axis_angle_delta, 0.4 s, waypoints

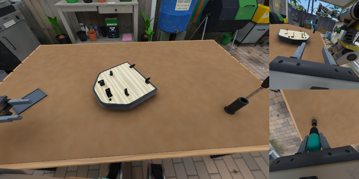R 414 -469 287, 0 1 -100, 99 13 0, 36. L 282 439 140, 17 -99 0, -98 -17 1, 58. Base. Head 4 50. Camera 117 5 488, 64 4 -77, 7 -100 0

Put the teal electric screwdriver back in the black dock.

right position: 0.1 -0.1 -5.3; gripper: 2.5
left position: 0.0 0.0 0.0
base: 0.0 0.0 0.0
head: -0.1 0.0
